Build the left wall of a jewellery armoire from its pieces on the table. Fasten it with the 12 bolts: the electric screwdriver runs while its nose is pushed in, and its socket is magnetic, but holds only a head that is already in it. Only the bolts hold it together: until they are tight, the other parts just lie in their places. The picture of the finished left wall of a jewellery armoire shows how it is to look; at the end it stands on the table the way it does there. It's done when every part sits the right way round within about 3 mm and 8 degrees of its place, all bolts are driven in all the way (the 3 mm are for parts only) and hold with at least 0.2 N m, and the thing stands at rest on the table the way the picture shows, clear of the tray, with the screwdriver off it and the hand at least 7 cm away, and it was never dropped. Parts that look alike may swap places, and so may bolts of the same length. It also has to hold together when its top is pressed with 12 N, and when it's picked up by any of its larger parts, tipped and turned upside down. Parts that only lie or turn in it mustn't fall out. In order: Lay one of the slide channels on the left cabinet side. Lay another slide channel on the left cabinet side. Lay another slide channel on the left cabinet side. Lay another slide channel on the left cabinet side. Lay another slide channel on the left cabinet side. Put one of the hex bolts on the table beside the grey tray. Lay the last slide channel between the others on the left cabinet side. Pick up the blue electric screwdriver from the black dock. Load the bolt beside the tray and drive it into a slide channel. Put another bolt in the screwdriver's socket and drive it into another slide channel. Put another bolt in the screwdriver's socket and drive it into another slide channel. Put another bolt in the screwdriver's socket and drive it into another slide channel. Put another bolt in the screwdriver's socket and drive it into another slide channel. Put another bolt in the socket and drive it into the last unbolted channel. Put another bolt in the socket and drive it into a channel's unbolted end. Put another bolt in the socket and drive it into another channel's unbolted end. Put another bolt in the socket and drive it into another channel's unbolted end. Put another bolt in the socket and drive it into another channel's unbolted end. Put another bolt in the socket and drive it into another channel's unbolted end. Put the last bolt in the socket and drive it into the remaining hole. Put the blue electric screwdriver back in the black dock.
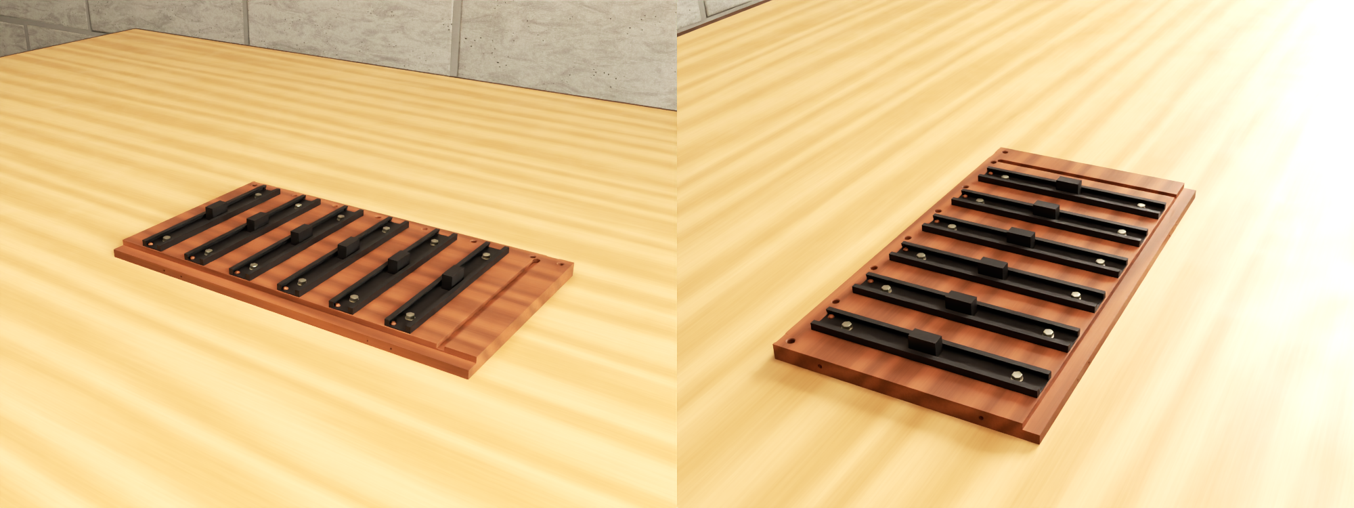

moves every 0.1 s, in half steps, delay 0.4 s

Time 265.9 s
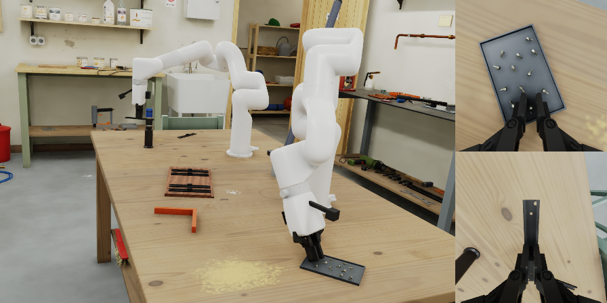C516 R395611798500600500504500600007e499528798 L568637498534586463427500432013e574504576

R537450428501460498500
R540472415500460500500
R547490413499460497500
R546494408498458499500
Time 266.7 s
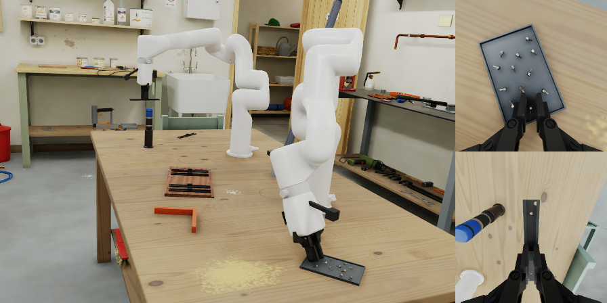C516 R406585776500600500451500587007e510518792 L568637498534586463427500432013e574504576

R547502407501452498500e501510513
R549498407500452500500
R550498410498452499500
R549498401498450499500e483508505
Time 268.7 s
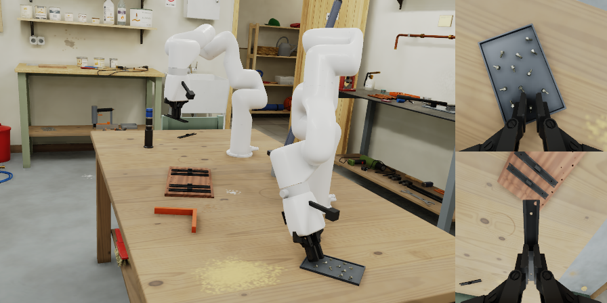C516 R457585676501600501426501433007e494514776 L568637498534586463427500432013e574504576

R545508408499462502500e487498421
R542522415497464501500
R532552437498464499500
R518580464498466499500
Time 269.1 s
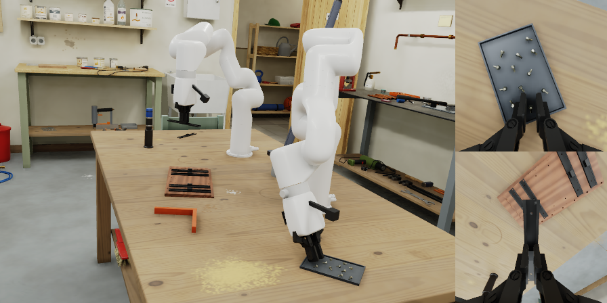C516 R467586656501600501451501413007e489512761 L568637498534586463427500432013e574504576

R507600488497470501500
R504606495497470501500
R502604501497472501500
R499606504498474499500
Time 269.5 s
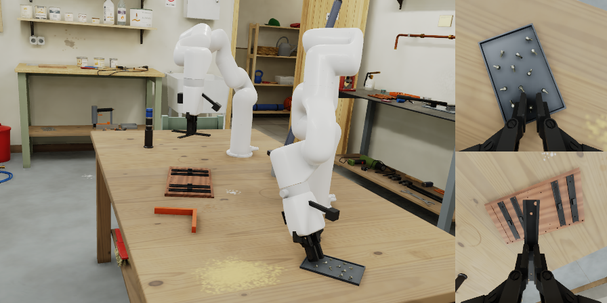C516 R474591640501600501474501403007e485513745 L568637498534586463427500432013e574504576

R499596504498480499500
R499582502500486500500
R500562500
R499542502497498501500
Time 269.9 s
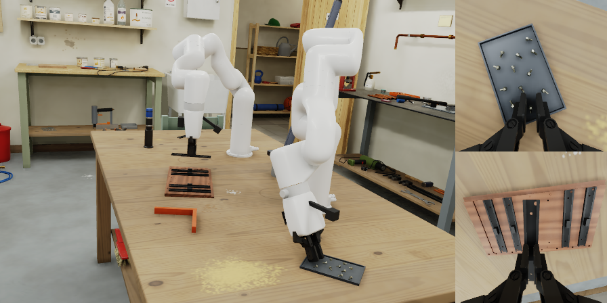C516 R476612638500600501496501400007e478519740 L568637498534586463427500432013e574504576

R499524502
R500510500500500500500
hold
hold
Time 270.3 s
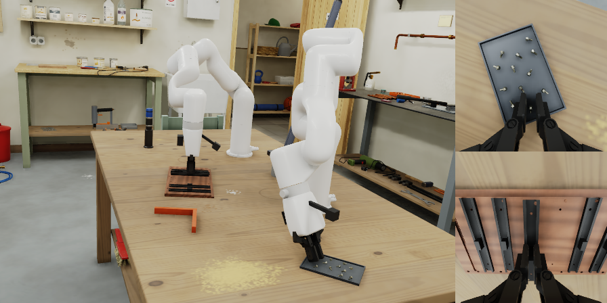C516 R475630638500600501508501400007e472526735 L568637498534586463427500432013e574504576

hold
hold
hold
hold
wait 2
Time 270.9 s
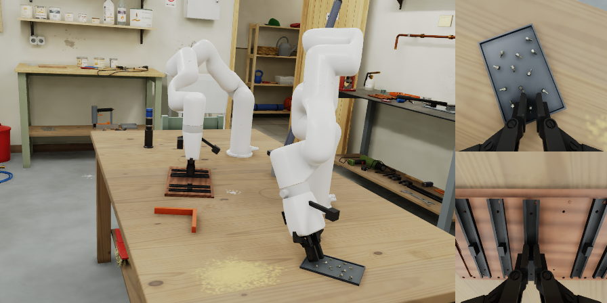C516 R475633638500600500508500400007e471527734 L568637498534586463427500432013e574504576

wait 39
L500502500500500500493
R500502500
R502508501
R502510501
hold
R497502501
R499502502
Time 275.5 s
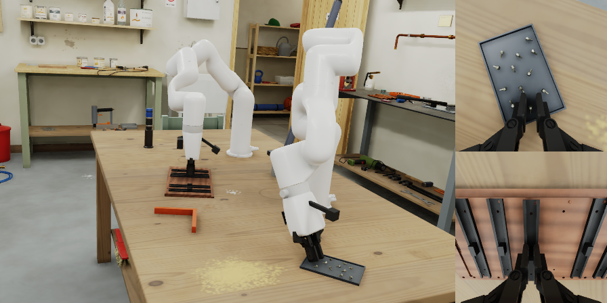C516 R475633638500600500508500400007e471527734 L568637498534586463427500432013e574504576

R499504502 L500502500500500500497
R500504500
hold
R500502500
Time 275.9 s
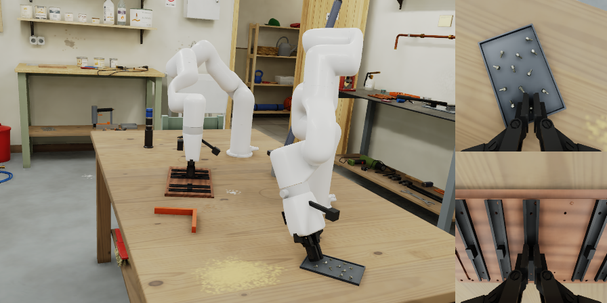C516 R475634639500600500508500400007e471528734 L568637498534586463427500432006e574504576

hold
hold
R500502500
hold
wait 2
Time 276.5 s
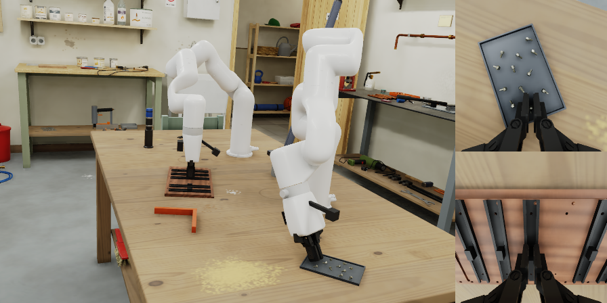C516 R475635639500600500508500400007e470528734 L568637498534586463427500432006e574504576

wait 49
R500502500500500500514 L500494500
R500502500500500500509 L499480502
R500494500 L488470510499506502500
R500478500 L472470530502516501500
R500458506500504500500 L457478548502524501500
R498446523500510500500 L448490555500528500500
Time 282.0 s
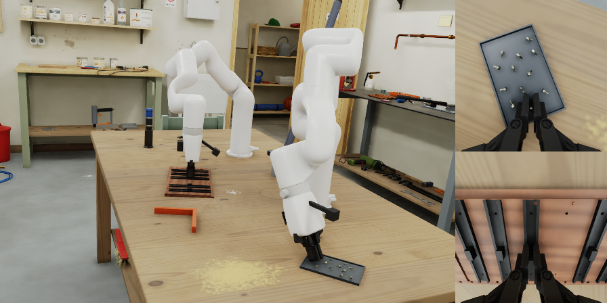C516 R475635639500600500508500400007e470528734 L568636499535586463427500432006e574504576

R491446548500516500500 L451510552500528500500
R485458575500520500500 L467528533498522499500
R485478594501524498500 L487532512500510500500
R484494601501526498500 L496524505
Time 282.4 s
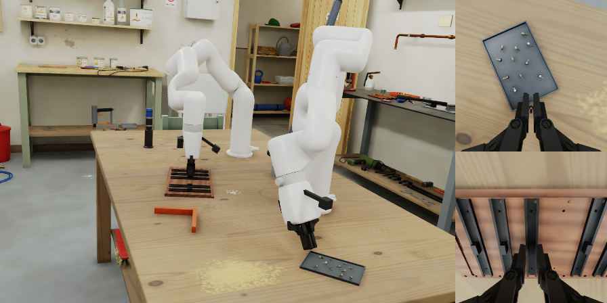C516 R475632639500600500507500400016e472526736 L564631503531587461422500438006e584501583

R484500603503530499500 L500514500500502500500
R483502605503532499500 L500510500
R484500601500532500500 L500506500500500500500
R482504606501536498500
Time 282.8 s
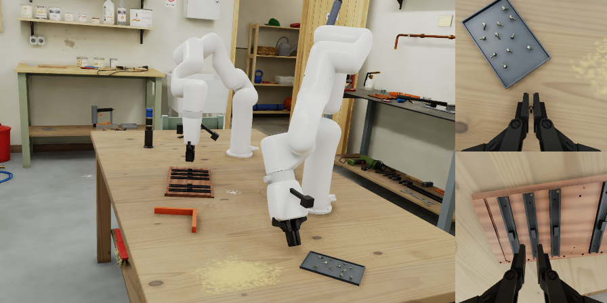C516 R473621654500600500492500400016e479518751 L555635512524587456412500453006e582502583

R483502605501536498500
R484502607503538499500e556520591 L500500500
R484500607502540501500
R481498604502540501500
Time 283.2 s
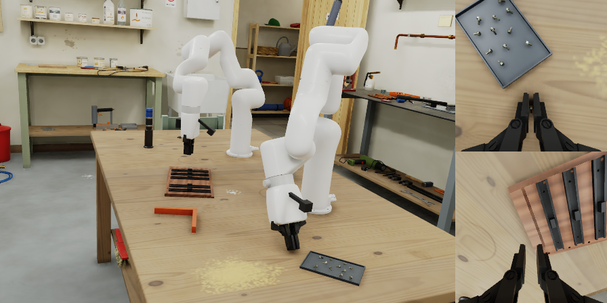C516 R470621675500600500470500405016e489515770 L555637512523586456412500453006e579502581

R479498603503542499500e579530569
R480498606501542498500
R484500603501542498500
R483500605502544501500
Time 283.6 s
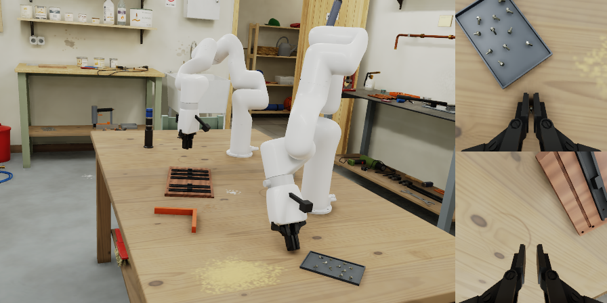C516 R466621698500600500445499417016e502519789 L555637512523587456412500453006e579502581

R484500601502542501500e590526522
R485498603502542501500
R488500602503542499500
R491500599501542498500e577516494
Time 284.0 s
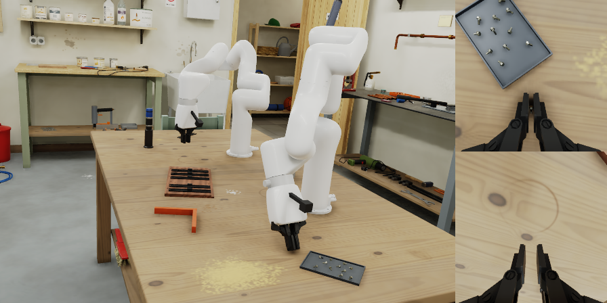C516 R463621717500600499425500434016e521525802 L555637512523587456412500453006e579502581

R493500602500540500500
R496502603502540501500
R496502603502540501500e554508481
R495500607500540500500
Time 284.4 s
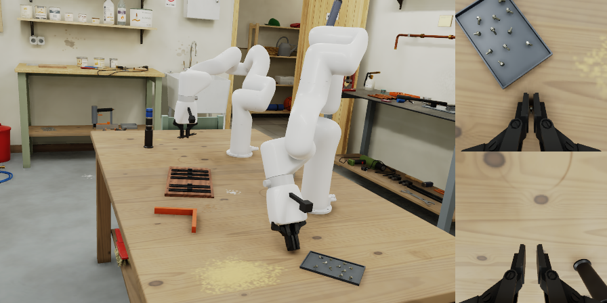C516 R460621742500600500406500465016e540530805 L555637512523587456412500453006e579502581

R494498604500536500500
R494496604503536499500e521498484
R494496609502536501500
R494498602500532500500
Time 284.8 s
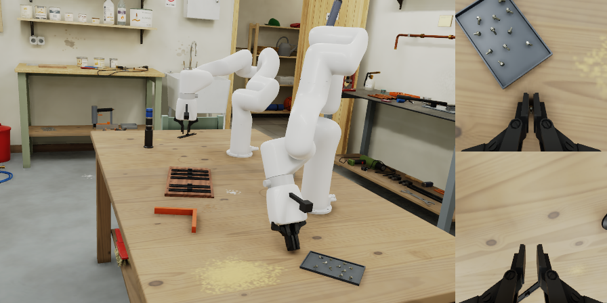C516 R459621764500600500400500495016e555533802 L555637512523587456412500453006e579502581

R496500603500532500500
R496500599500528500500e495498502
R496504603502528501500
R498510599502524501500
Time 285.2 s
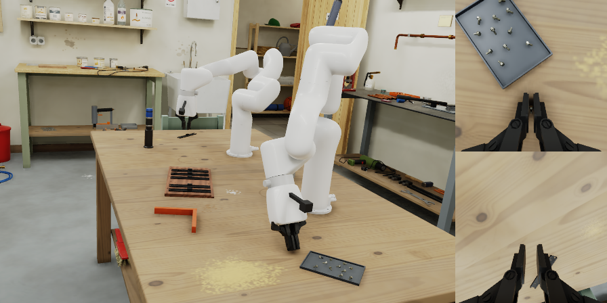C516 R458621784500600500402500519016e560533798 L555637512523587456412500453006e579502581

R499524585500520500500e483508517
R498544559500516500500
R497552525500510500500
R497542508502504501500
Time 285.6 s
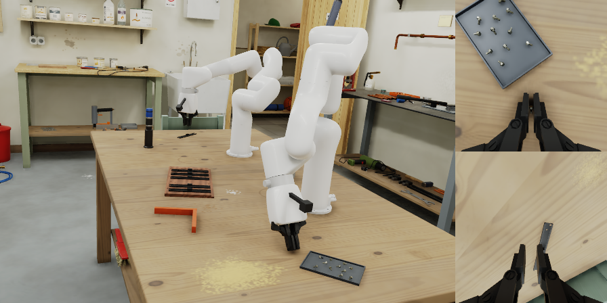C516 R457621808500600500410500543016e559532798 L555637512523587456412500453006e579502581

R498524499
R500510496
hold
hold
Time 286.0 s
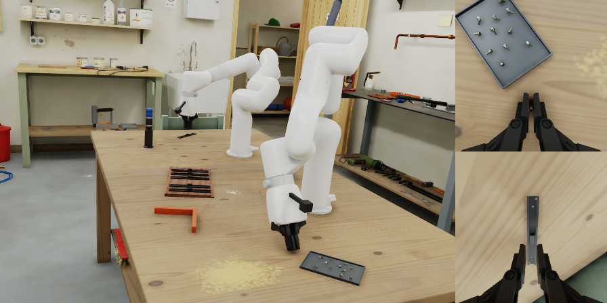C516 R457629822500600499415501553016e555534802 L555637512524586456412500453006e579502581

hold
hold
hold
hold
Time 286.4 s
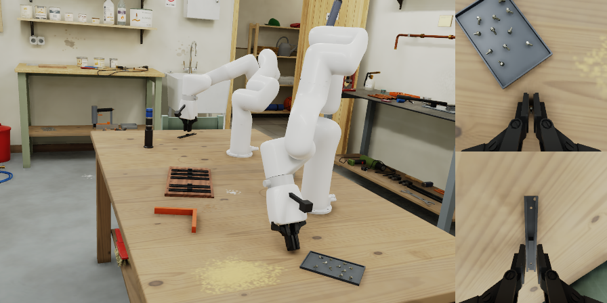C516 R456632822500600500416500554016e555535803 L555637512523586456412500453006e579502581

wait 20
R500502500 L500500500500500500505
R498514499
R498526499
R500526500 L500498500
R499516502500500500484 L499496502504500501500
L497496509520500509500
L495500513535500519500
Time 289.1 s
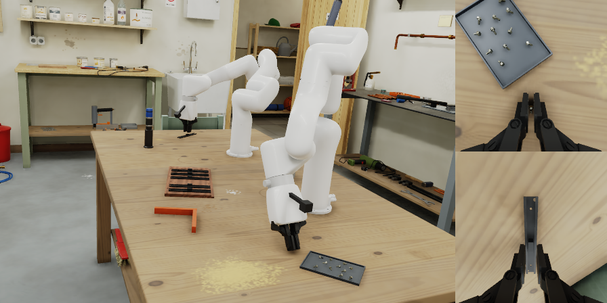C516 R456633822500600500416500554016e554535803 L555637512523587456412500453007e579502581

L494500511539498523500
L494502511537500522500
R501500498 L494502511534500519500
L496504511532500518500
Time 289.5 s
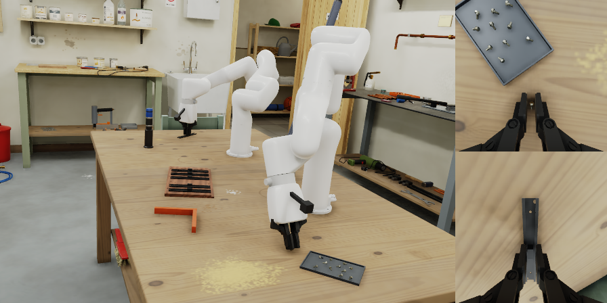C516 R456637822500600500415500553009e553536805 L555637513520591464412501453011e581502582

L494504511530500517500
L494504511522500515500
hold
hold
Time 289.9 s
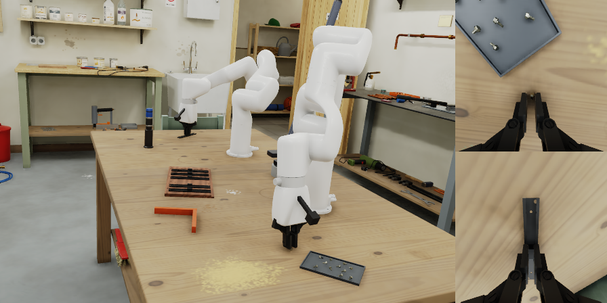C516 R456637821500600500416500553007e553536805 L554637515506599490412501453011e582502582

hold
hold
hold
hold
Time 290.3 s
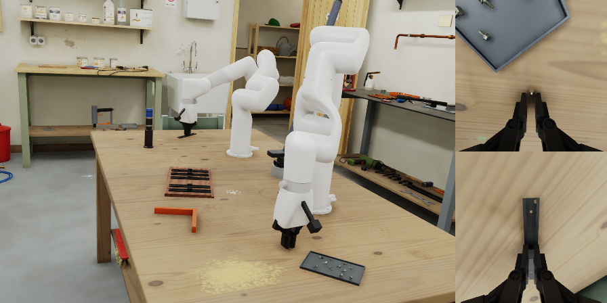C516 R456637821500600500416500553007e553536805 L553638517498600503412500453011e580502581

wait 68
R500496500
R500484500 L500502500
R500468500500498500500e510494491 L498506499
R500448496500494500500 L497508501
R499438485500490500500 L497506501
R500436453500482500500
R505450423501480498500e523490479
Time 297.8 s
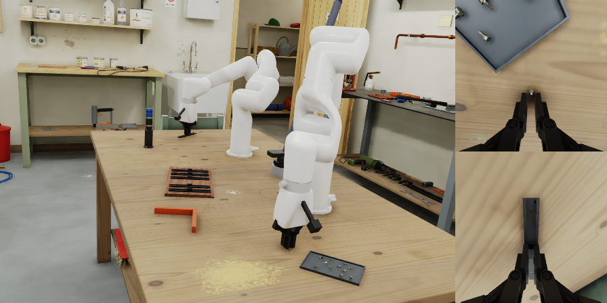C516 R456636821500600500416500554007e553536804 L553638517498600503412500453011e580502581

R505472406501476498500
R504490401498474499500
R505498400498474499500
R506498396500472500500e504504501
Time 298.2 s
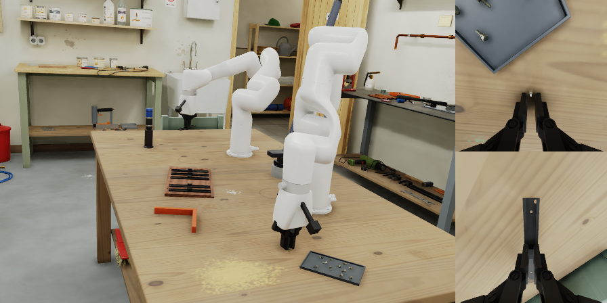C516 R456624817500600500412500547007e557532800 L553639517499600503412500453011e579502580

R506500398500470500500
R507500394498468499500
R505500393500466500500e482504515
R505500400500466500500
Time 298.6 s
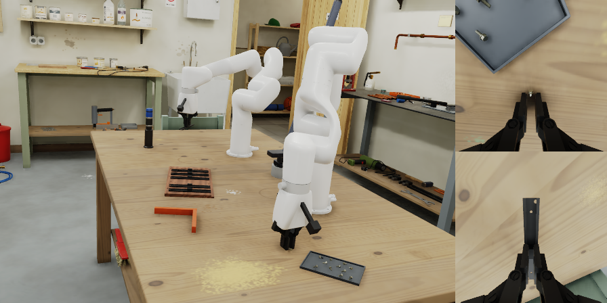C516 R457620796500600500405500530007e560532797 L552639517499600502412500453012e579502580

R504502401498466499500
R502502401498464499500e450494520
R501500398500464500500
R500500400500464500500
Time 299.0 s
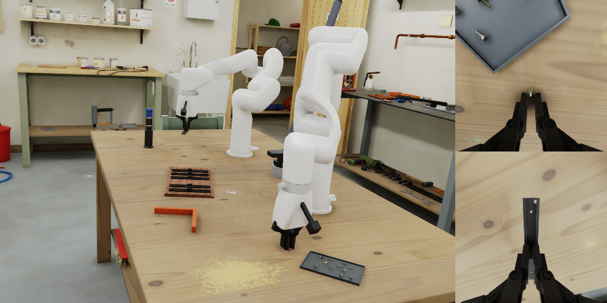C516 R458620774500600501400500507007e559532799 L553639517499600503412500453012e579502580

R504500401498462499500e423486512
R507500405498462499500
R508500403499462502500
R511500402499462502500e412478485
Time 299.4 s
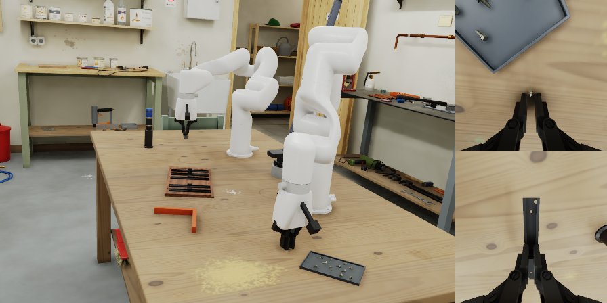C516 R459620753500600501402500481007e548531803 L552639517499600503412500453012e579502580

R513500400498462499500
R514500399498462499500
R515498397498462499500e412472451
R515496397498460499500
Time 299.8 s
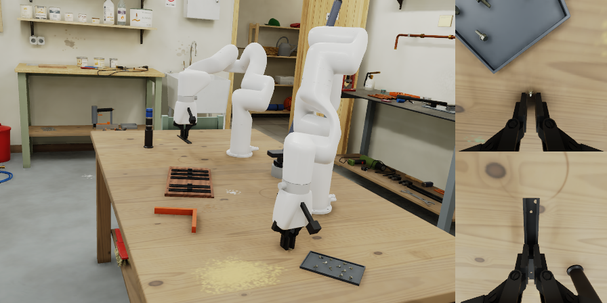C516 R460620731500600501411500453007e531526803 L553639517499600503412500453011e579502580

R516500397500462500500
R518502400499464502500e433474422
R518502400497464501500
R517500402498466499500
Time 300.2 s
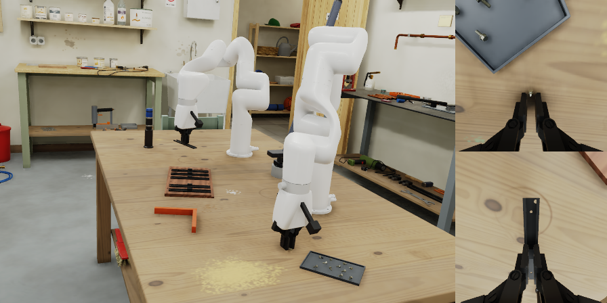C516 R463620710500600501428501431007e512520795 L552639517499600503412500453011e579502580

R514498403498466499500e456488416
R512496404498466499500
R514498405498468499500
R517496402499470502500e466506419
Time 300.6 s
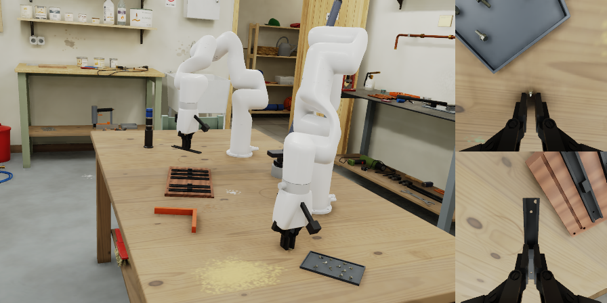C516 R467621688500600501450501414007e497514779 L552639517499600503412500453011e579502580

R515496401499472502500
R513496400497474501500
R514498399497476501500
R512504402500476500500
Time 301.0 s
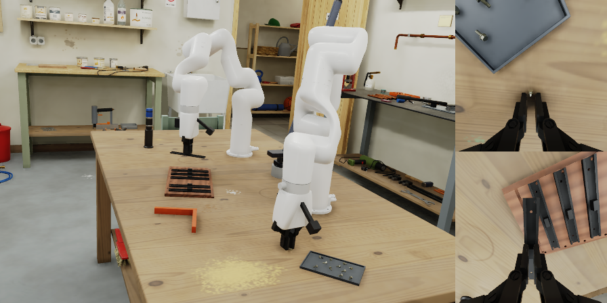C516 R469620670501600501470501405007e488512760 L552639517499600502412500453011e579502580

R512516409500478500500
R509530416499482502500
R508546443497488501500
R502552471497494501500
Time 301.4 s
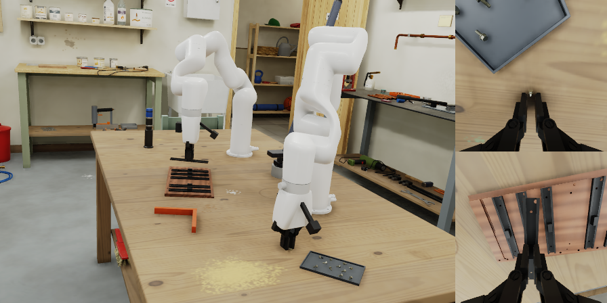C516 R473620645500600501493501400007e480517743 L552639517499600502412500453011e579502580

R498544493
R501526496
R499514502500500500500
hold
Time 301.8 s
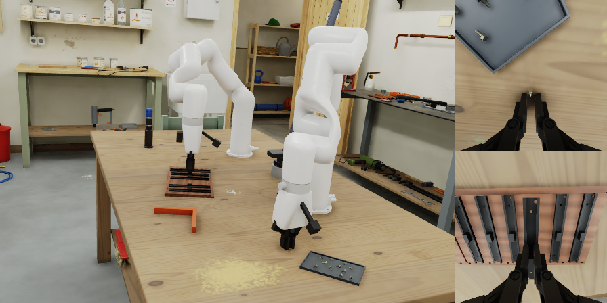C516 R476625629500600501506501400007e474526727 L552639517499600502412500453011e578502580

hold
hold
hold
hold
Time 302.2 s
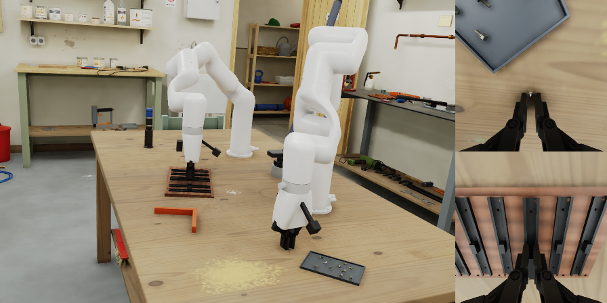C516 R476632627500600500507500400007e472529725 L552639517499600503412500453011e579502580

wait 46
L500504500500500500494
R500506500 L500504500500500500494
R500510500 L500504500500500500494
R502510501 L502504501502500501490
R503504499500498500500
R502502501
R497502501
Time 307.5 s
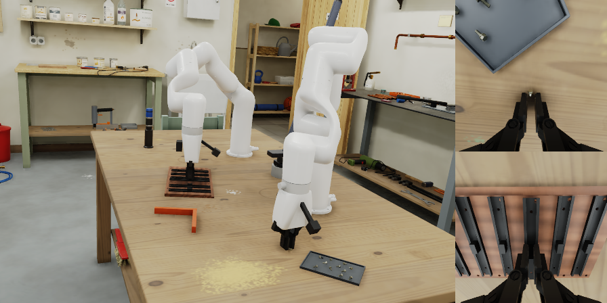C516 R476632627500600500507500400007e472529725 L552639517499600502412500453010e578502580

R498502499
R500502500
R500502500
hold
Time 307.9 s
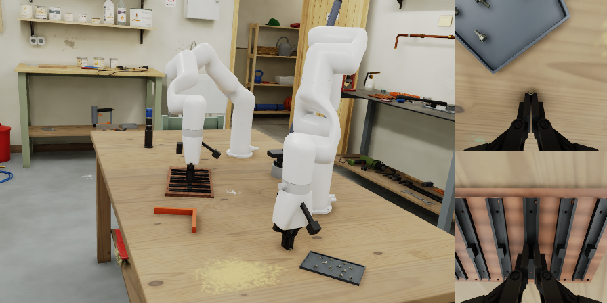C516 R476634628500600501508501400007e471530724 L552639517498600503412500453002e578502580

R499502502
hold
hold
hold
hold
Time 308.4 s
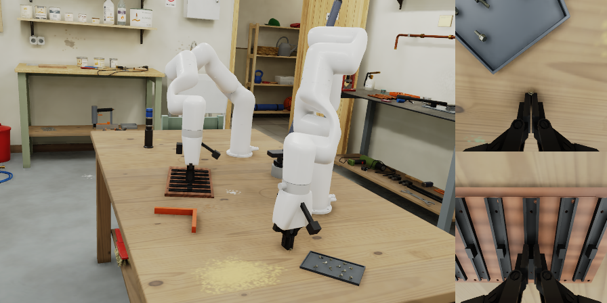C516 R476634628500600500508500400007e471530724 L552639517498600503412500453002e578502580

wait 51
R500502500500500500515
R500502500500500500509
hold
hold
hold
hold
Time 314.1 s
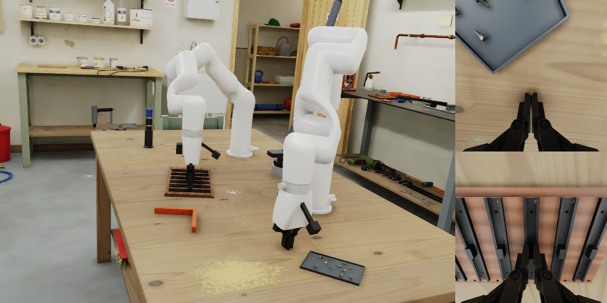C516 R476634628500600500508500400007e471530724 L552639517498600503412500453002e578502580

R500492500
R500478500500502500500
R501460498500506500534e517476506
R501440498500514500500
